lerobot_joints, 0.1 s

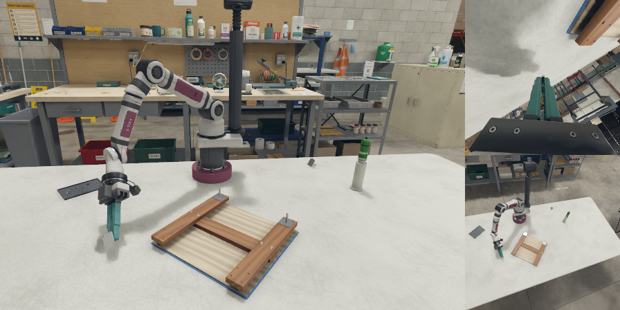R joints 49 54 101 88 47 -116, 454 -288 810, 77 9 -63, 34 78 53, 5. Camera 1093 -66 1278, -92 13 -36, 13 99 2
{"j1.pos": 49.1, "j2.pos": 53.8, "j3.pos": 100.7, "j4.pos": 88.1, "j5.pos": 47.3, "j6.pos": -116.3, "grip.pos": 6}

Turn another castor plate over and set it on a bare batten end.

{"j1.pos": 50.1, "j2.pos": 54.4, "j3.pos": 100.2, "j4.pos": 83.9, "j5.pos": 51.2, "j6.pos": -107.7, "grip.pos": 0}
